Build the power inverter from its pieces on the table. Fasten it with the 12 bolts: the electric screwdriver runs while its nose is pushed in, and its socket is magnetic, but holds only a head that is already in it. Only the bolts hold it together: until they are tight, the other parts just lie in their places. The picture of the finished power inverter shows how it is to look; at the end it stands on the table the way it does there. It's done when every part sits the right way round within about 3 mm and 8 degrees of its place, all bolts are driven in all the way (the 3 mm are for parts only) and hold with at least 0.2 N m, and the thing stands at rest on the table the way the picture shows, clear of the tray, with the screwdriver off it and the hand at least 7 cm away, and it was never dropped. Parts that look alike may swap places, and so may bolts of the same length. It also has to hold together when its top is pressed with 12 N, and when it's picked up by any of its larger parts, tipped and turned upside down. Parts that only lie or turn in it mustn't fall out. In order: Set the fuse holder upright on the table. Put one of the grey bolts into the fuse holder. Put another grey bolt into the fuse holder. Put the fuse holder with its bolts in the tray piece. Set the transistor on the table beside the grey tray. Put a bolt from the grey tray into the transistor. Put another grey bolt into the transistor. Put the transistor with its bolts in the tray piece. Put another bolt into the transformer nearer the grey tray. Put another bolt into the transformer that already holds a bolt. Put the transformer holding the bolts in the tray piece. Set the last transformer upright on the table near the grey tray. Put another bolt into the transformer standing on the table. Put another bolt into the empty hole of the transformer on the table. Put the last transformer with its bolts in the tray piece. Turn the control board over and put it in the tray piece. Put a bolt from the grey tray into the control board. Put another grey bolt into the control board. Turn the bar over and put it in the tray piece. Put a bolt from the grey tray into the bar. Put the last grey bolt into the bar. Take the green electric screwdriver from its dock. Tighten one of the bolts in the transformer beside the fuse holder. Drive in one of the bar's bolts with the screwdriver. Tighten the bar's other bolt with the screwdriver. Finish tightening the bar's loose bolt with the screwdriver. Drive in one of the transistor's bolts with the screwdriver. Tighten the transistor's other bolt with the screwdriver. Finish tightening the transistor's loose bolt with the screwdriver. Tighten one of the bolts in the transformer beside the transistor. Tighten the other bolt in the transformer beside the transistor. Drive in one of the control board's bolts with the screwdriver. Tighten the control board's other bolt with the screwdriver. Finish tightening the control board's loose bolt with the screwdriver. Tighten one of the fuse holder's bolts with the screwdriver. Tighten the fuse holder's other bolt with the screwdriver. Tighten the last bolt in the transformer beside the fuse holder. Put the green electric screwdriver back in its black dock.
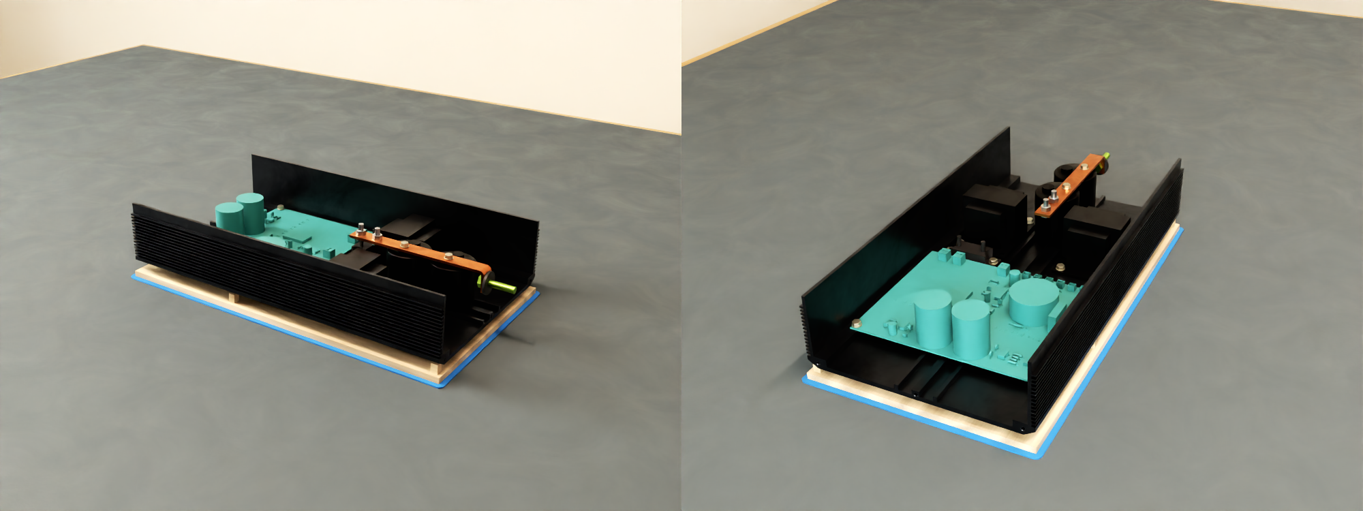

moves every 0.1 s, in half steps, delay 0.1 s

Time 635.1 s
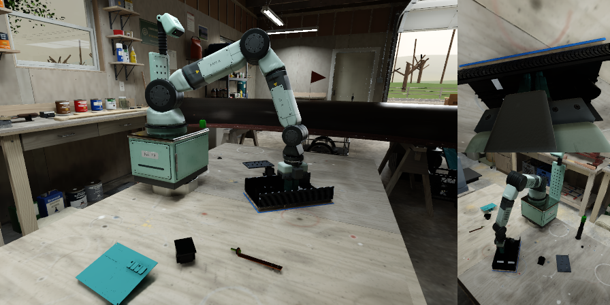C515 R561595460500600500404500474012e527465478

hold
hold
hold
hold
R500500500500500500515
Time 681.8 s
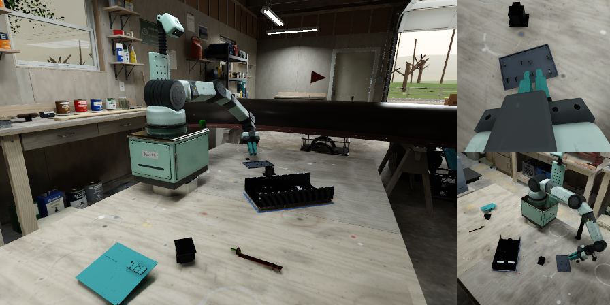C515 R539589579511568427401499484012e486509570

R507514487492504497500
R504510496498502498496
R502506498
hold
hold
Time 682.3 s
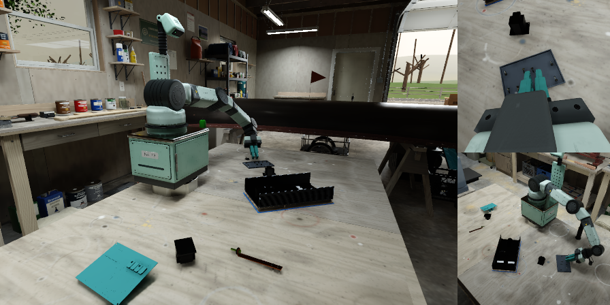C515 R540592577511564424401500486010e487514569

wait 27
R500502500
R500504502
R500506502
R500512502
R500518502
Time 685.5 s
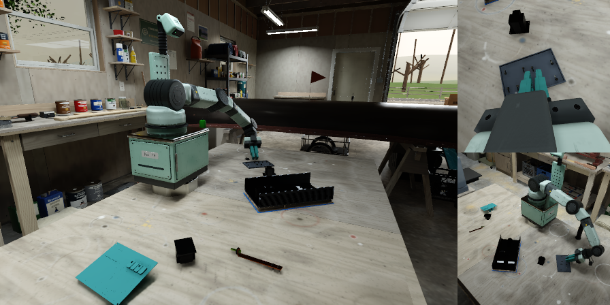C515 R540593577511564424401500486010e487515568

R500520502
R500518502
R500512500
R500506500
hold
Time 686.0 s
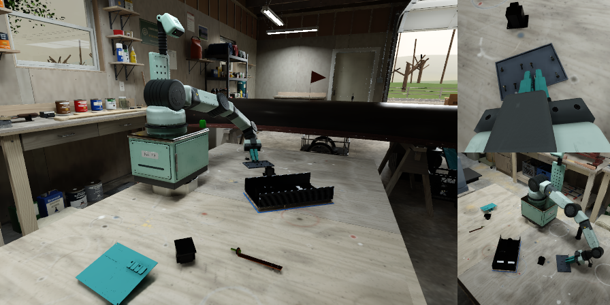C515 R541597578511564424401500486010e488521567

R500502500
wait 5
R498502498
hold
hold
hold
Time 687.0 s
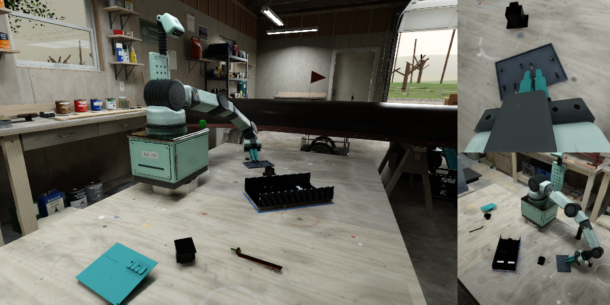C515 R540597577511564424401500486010e488520567

hold
R500502500500500500490
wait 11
R500500500
R500494500
R500486500502500502500
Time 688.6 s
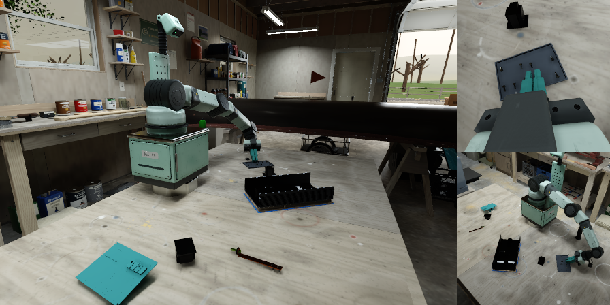C515 R540597578511564424401500486006e488520567

R498480502506498503500
R494480505513498505500
R493482509521498508500
R493486513530496513500
R492492519538494516500
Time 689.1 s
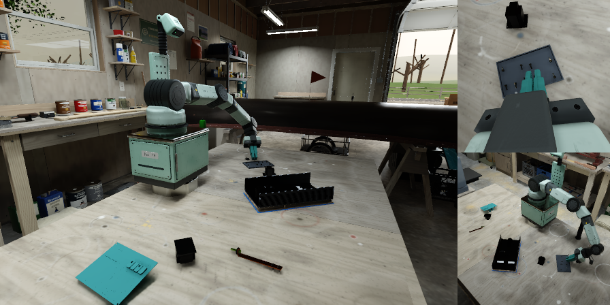C515 R539592579509573432401497484006e487502569

R492498521542492518500
R490500521546492517500
R488500523548492517500
R488500523548492517500
R490500523548490515500
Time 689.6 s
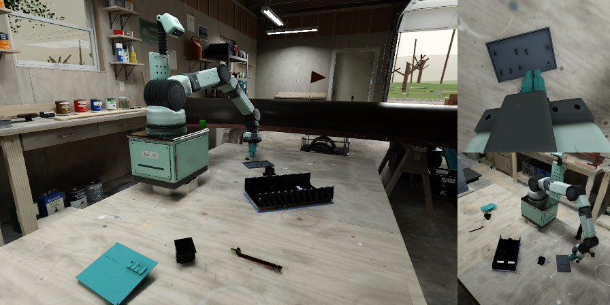C515 R537592584500593464404491475006e491484564

R490500523548490515500
R488498523548492513500
R490496523548492513500
R492498521545490511500
R494504519541492510500
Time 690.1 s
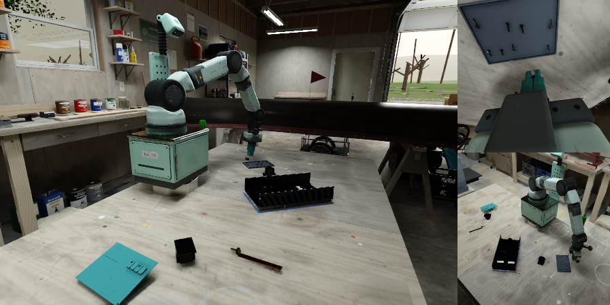C515 R534592591488599511408494461006e508470544

R494508517535494506500
R497510512525496505500
R499512506517498504500
R500512502508498501500
R500510498
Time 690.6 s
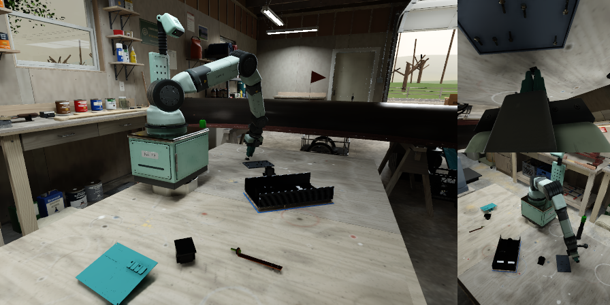C515 R533594594483592535410500456006e519475531

hold
hold
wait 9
R500502500
R500508502
R500514502
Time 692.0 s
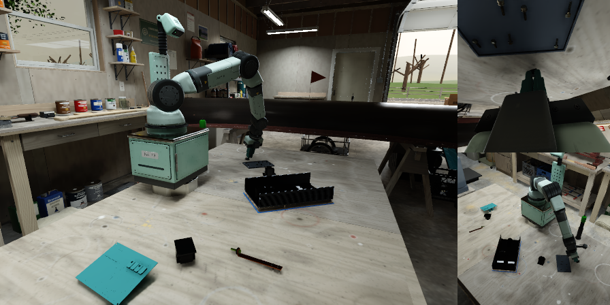C515 R533595594483592535410500456006e519476532

R500516502
R500512500
R502506500
hold
R500500500
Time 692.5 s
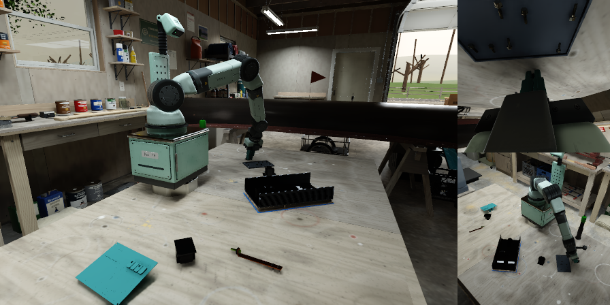C515 R533598594483592535410500456006e520478532

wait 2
R500500500
R500502500
hold
R500502500
R500502498
R502504498
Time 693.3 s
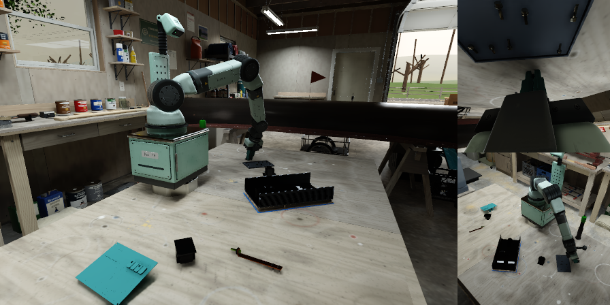C515 R533598594483592535410500456006e520478532

hold
R500500502
R498500502
hold
R498502500
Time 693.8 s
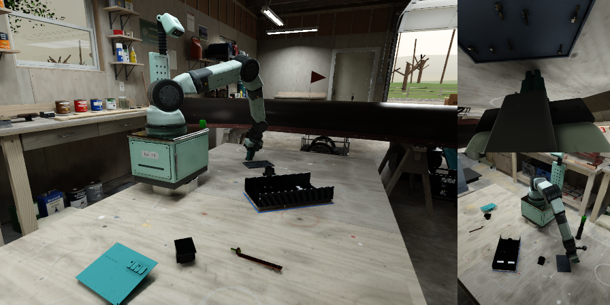C515 R533599594483592535410500456006e520478532

R498502500
hold
R500502498
hold
hold
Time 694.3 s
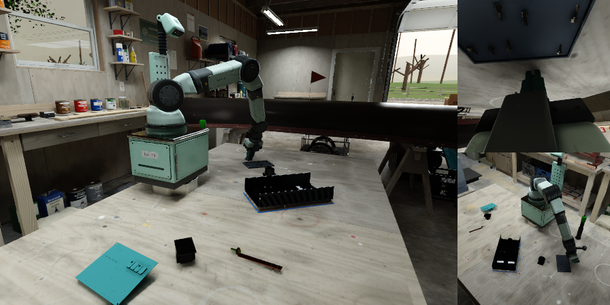C515 R533599594483592535410500456006e520479532

R502502498500500500500
hold
R502502500
hold
R502500502
R500500502
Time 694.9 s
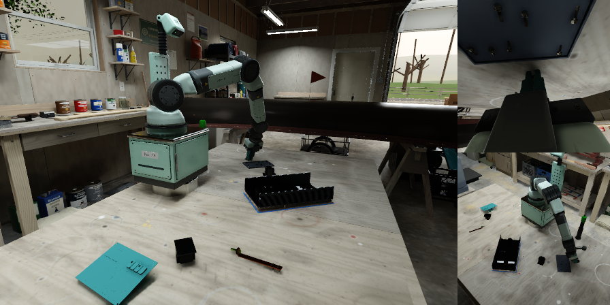C515 R533599594483592535410500456006e521479532

hold
R498502500
hold
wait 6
R500500498
hold
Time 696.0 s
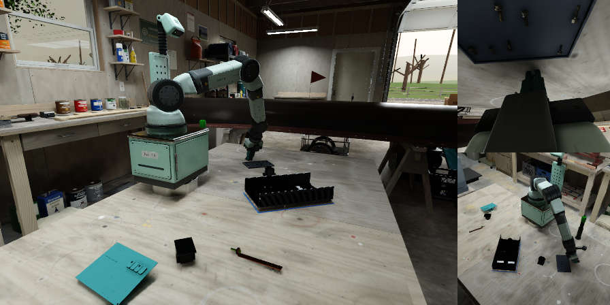C515 R533599594483592535410500456006e521479532

R500500500500500500515
R500500500500500500505
hold
hold
R500498500
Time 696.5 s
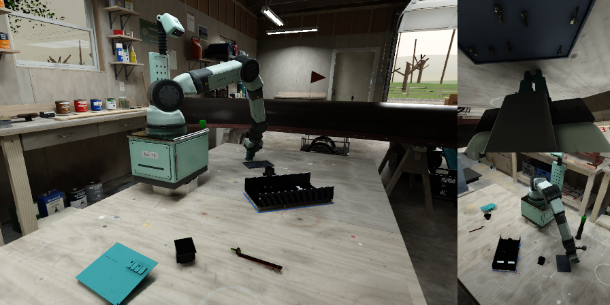C515 R533599594483592535410500456011e521479532

R500494500
R498486500
R498472502500500500505
R500464502
R500468500
